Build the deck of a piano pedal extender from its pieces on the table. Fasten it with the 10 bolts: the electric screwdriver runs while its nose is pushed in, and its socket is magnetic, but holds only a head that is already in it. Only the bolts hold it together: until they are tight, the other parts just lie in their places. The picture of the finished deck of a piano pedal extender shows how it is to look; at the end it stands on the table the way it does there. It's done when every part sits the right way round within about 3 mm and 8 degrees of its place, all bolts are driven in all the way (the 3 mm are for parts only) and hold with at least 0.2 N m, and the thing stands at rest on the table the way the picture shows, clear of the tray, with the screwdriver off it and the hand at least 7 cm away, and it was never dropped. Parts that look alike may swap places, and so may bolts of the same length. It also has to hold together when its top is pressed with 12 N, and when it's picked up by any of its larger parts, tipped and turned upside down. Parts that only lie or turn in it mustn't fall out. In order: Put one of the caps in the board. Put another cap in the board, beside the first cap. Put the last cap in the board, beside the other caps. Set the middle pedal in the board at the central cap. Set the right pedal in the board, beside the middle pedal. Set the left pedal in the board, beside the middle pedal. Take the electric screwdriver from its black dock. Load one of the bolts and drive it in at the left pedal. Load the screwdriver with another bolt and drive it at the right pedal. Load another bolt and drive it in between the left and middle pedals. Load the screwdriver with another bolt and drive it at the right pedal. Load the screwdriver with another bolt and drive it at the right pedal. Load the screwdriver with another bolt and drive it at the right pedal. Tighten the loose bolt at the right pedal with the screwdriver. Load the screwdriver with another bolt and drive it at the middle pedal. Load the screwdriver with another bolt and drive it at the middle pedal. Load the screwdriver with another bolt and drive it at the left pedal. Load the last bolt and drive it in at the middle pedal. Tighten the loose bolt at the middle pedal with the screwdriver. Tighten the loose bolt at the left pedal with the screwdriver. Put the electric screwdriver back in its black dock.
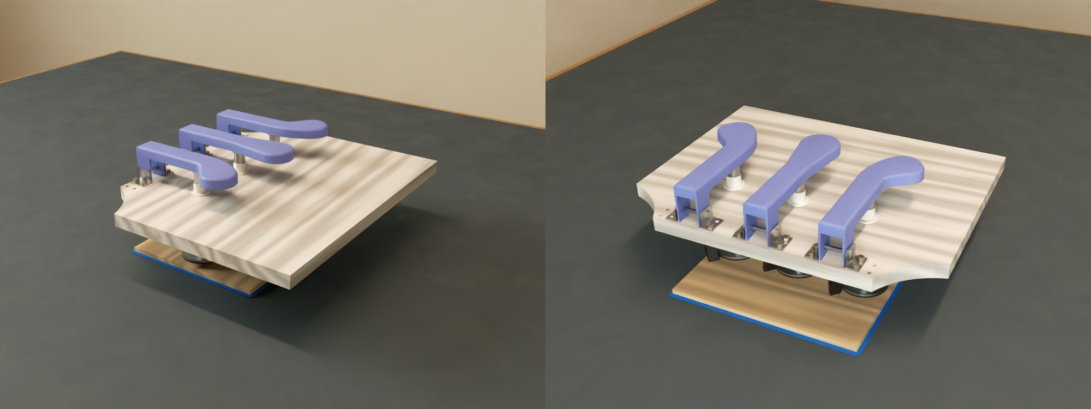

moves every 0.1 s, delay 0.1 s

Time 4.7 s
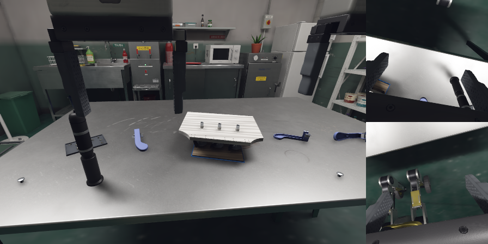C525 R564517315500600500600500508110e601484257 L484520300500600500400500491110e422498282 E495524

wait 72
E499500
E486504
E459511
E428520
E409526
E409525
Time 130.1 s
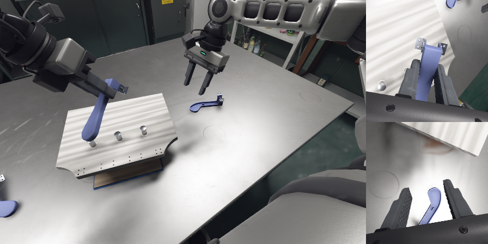C548 R510581357474596489426488566048e584523323 L459559322540587529588473461022e393512249 E472548

R524534528500533486500 L501502491508532515500
R523533527501532487500e486503507 L501503491507533514500e505495505
R521529525502529488500 L501504491506533514500
R516521519502522491500 L501504492506534514500
R510514511501514494500 L501505492506534513500
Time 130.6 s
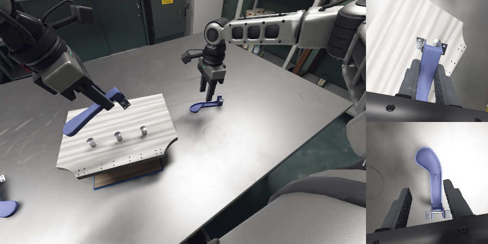C548 R522599371495600498474501597048e578526327 L459561318530593521553503415022e395511251 E472548

R504506505501507497500 L501506491505534512500
R501501501 L501507491503534512500
L501507492503535511500
L501508492502535510500
L501509491501535510500
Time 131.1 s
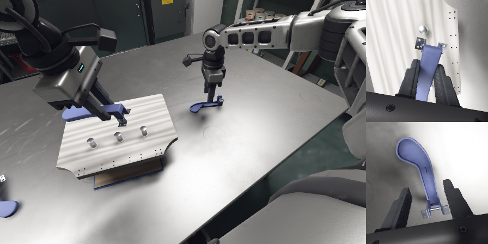C548 R525603374501600500488500599048e575528327 L460565313519597514490516402022e398512255 E472548

L501510492501536510500
L500510492500536509500
L500511492499536508500e507501506
L500511492499536508500
L501513492498534507500
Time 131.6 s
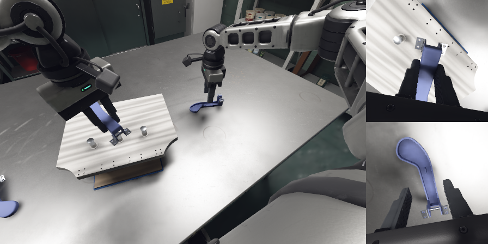C548 R525602374501600500488500599048e576527327 L460570309508600505429510430022e401514258 E472548

L501520493498529506500
L500525495499522505500
L500524498499512502500
L501518500
L500509500500501500500
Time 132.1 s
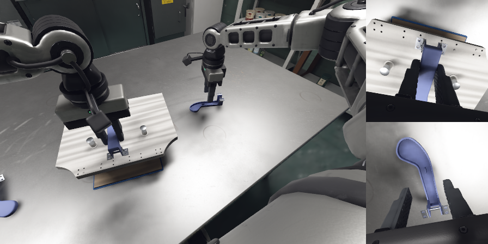C548 R525602374501600500488500599048e576527327 L460580306500600500405500469022e403518262 E472548

L500502500
L500499500
hold
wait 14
L500502500
L500507500501500500500
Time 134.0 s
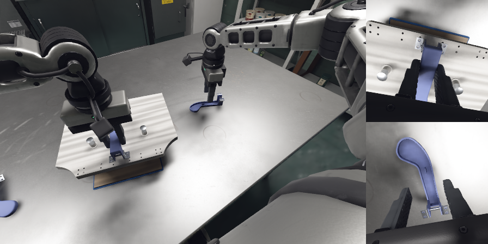C548 R525602374501600500488500599048e576527327 L460583306500600500405500470022e404519262 E472548

L500509500501500499500
L500506500
L500503500
L500502500
L500502500
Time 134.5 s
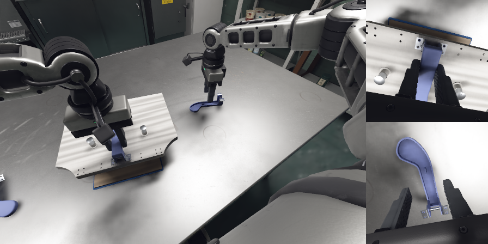C548 R525602374501600500488500599048e576527327 L460586306501600501405501470022e403521262 E472548

L500502500
hold
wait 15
L500499499
L500498499
L501499499
